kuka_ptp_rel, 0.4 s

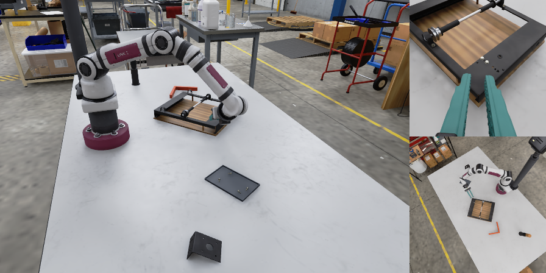R joints 38 63 71 10 103 6, 410 -111 83, 5 81 -58, 100 -9 -4, 18. Camera 53 -998 575, 29 81 -52, 94 -33 1

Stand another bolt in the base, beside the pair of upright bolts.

PTP_REL {A1 3.10, A2 -5.95, A3 2.46, A4 -5.88, A5 -10.58, A6 9.76}
GRIP(15.3)
